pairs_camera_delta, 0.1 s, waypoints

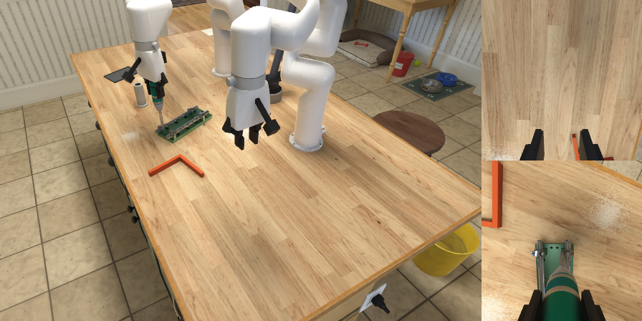R -293 -245 1150, 1 76 66, -79 -40 47, 37. L 15 -60 835, -1 75 66, -83 36 -43, 34. Camera 771, 0 -76 -66

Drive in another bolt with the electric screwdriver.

R: position x=+0 y=+0 z=-1 rotation rx=+0.5 ry=+0.2 rz=-0.2 grip=-37 | L: position x=+0 y=+0 z=+0
